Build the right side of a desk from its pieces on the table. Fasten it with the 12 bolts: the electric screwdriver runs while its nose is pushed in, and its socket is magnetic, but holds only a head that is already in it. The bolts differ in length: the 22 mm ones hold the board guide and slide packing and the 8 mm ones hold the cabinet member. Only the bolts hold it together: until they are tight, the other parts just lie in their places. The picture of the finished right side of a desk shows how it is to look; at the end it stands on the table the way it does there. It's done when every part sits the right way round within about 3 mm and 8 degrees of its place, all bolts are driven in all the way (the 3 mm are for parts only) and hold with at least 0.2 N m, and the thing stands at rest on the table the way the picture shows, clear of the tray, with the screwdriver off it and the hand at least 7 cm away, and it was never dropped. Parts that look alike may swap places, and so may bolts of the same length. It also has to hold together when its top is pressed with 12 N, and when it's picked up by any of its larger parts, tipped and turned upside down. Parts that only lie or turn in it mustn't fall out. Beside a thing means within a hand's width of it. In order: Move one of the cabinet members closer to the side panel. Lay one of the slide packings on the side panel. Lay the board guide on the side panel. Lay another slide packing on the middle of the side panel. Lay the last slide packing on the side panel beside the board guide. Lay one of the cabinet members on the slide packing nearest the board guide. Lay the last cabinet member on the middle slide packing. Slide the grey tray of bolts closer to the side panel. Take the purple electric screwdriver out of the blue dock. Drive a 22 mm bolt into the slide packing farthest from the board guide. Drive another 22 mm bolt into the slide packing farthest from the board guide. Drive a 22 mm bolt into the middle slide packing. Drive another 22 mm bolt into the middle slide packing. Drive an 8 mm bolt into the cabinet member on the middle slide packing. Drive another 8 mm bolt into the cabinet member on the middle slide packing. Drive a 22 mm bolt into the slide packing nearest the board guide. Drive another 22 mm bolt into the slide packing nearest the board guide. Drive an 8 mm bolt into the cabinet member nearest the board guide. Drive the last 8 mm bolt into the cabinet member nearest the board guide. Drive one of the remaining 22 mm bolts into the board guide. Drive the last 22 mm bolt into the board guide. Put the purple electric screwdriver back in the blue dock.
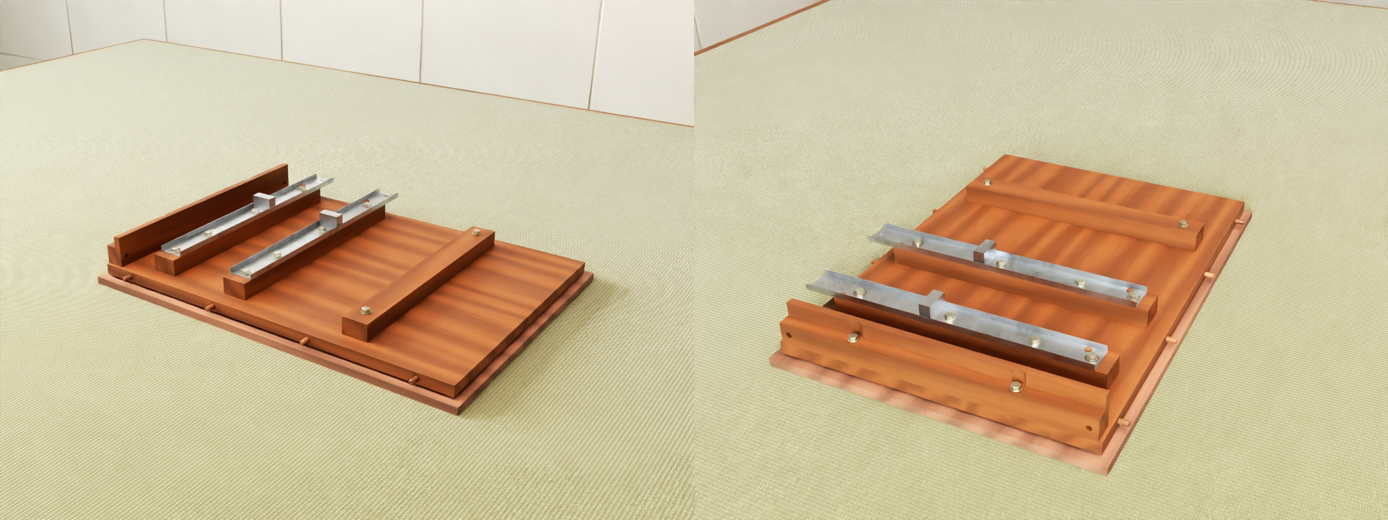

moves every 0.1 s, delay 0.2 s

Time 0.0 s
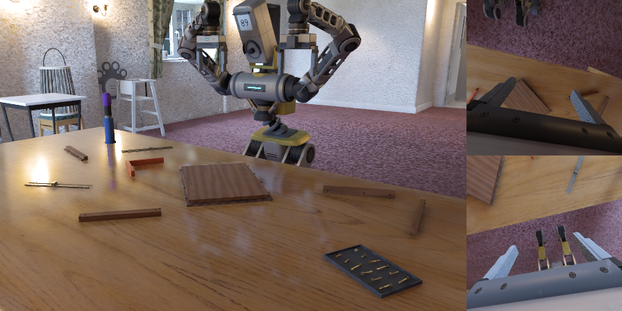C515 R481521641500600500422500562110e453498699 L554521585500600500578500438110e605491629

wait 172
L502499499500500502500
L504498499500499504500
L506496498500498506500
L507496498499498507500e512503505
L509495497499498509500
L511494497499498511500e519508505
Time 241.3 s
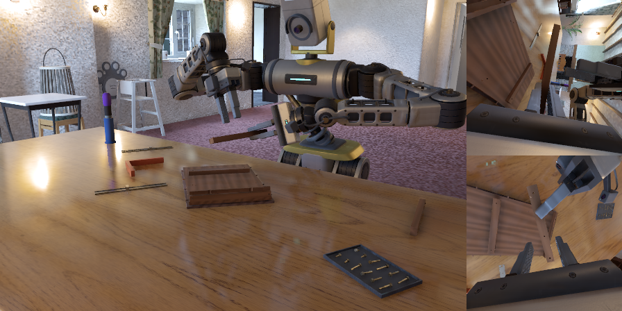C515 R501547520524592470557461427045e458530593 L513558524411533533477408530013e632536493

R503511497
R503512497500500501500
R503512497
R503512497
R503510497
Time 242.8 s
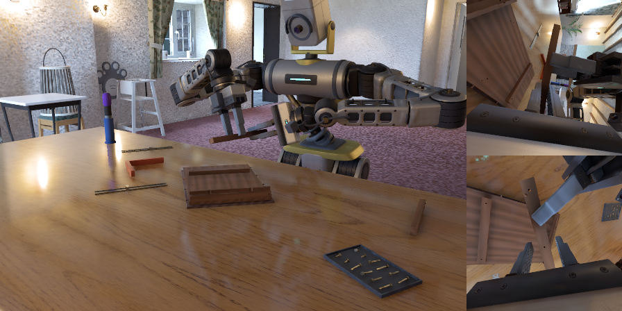C515 R504558516523592470557462427045e460536591 L513558524411533533477408530013e632536493

R500500500500500500460
R500500500
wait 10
L500500500499500500519
hold
hold
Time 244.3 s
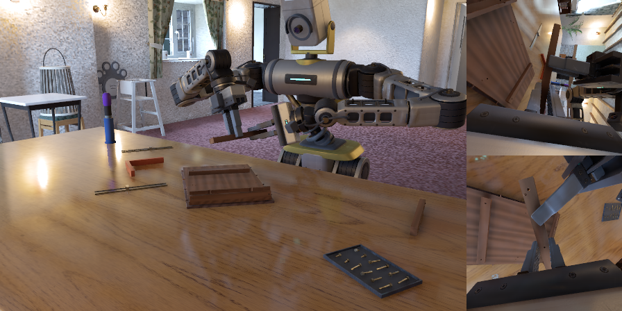C515 R504559516523592470557462427019e460536591 L513558524411533533477408530013e632536493

hold
hold
L502499499
L505499498
L509497497
L513495495
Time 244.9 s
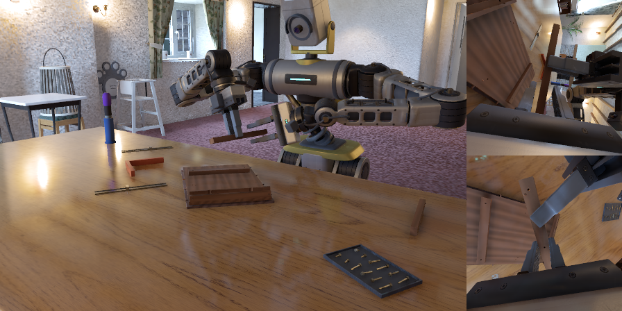C515 R504559516523592470557462427019e460536591 L514558524411533532477408531032e634536493

L518495491
L520496488
R497505500502503501500 L520500483
R494511500506507502500 L519505478
R489520499511512503500 L518510472
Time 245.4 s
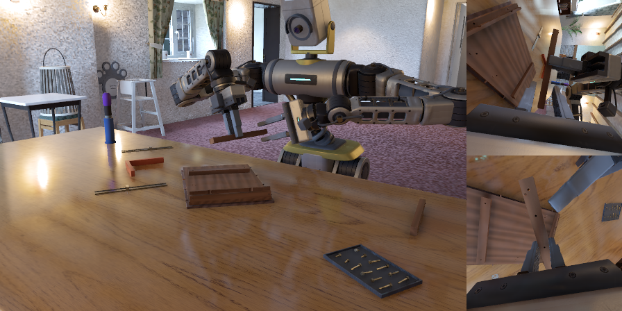C515 R504559516523593470557462427019e460536591 L522556519411533532477408531032e644536498

R484529499514518505500 L516514468
R481536498516522507500 L514515470
R482538497517522508500 L513514476e507510507
R487533498513518507500 L511511482
R492526500508513506500 L507508488
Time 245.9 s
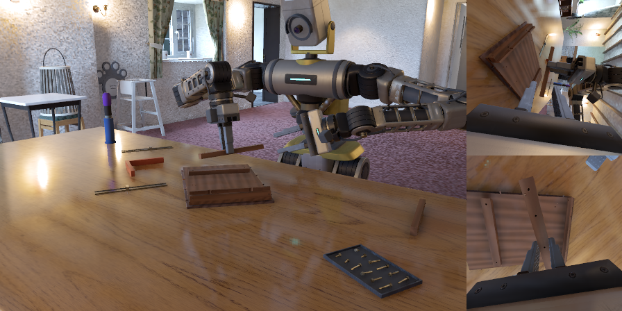C515 R496574515508599489533487406019e465537585 L531562504411533532476408531032e651540502

R496517500504507503500 L503503494500500500500
R499509499502503501500
hold
R500501499
hold
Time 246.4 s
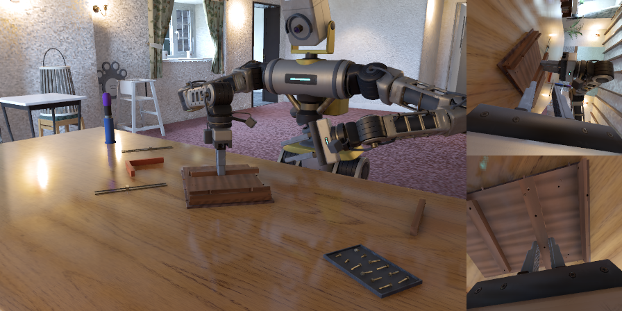C515 R493584515500600500517500401019e468539582 L534565500411533533477408531032e652541503

hold
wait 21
R500500501
R500500503
R500501506
R499503508
